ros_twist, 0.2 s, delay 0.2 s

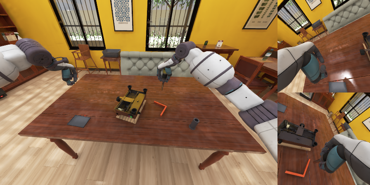R 847 -193 301, 3 -13 -99, 69 72 -7, 22, tips 22 31 152, 34 73 153, 8 74 154. L 739 429 334, 0 0 -100, -98 -17 0, 1, tips 24 -43 133, 27 -74 135, 9 -55 93. Base. Head 0 38. Camera 217 0 663, 79 0 -62, 0 -100 0

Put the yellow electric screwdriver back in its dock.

right_twist: {linear: {x: -0.125, y: -0.163, z: -0.035}, angular: {x: 0.00, y: -0.01, z: -0.32}}
right_gripper: {position: 0.007}
right_thumb: {thumb_x: 0.000, thumb_y: 0.000, thumb_z: 0.000}
right_index: {index_x: 0.000, index_y: 0.000, index_z: 0.000}
right_middle: {middle_x: 0.000, middle_y: 0.000, middle_z: 0.000}
left_twist: {linear: {x: 0.000, y: 0.000, z: 0.000}, angular: {x: 0.00, y: 0.00, z: 0.00}}
left_gripper: {position: 0.001}
left_thumb: {thumb_x: 0.000, thumb_y: 0.000, thumb_z: 0.000}
left_index: {index_x: 0.000, index_y: 0.000, index_z: 0.000}
left_middle: {middle_x: 0.000, middle_y: 0.000, middle_z: 0.000}
cmd_vel: {linear: {x: 0.000, y: 0.000}, angular: {z: 0.00}}
head: {pan: 0.00, tilt: 0.00}
